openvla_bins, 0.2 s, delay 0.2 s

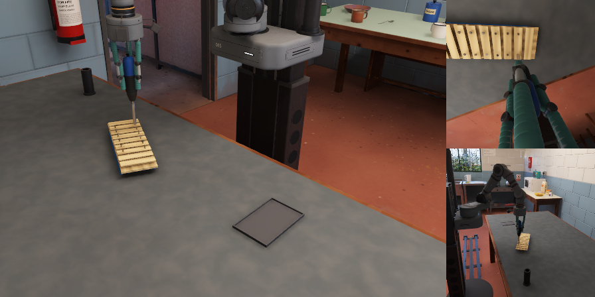R -277 -195 1241, -1 87 49, -91 -21 37, 34. Base. Camera 612, 1 -87 -49

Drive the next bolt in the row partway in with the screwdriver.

128 121 124 128 128 128 40 128 128 128
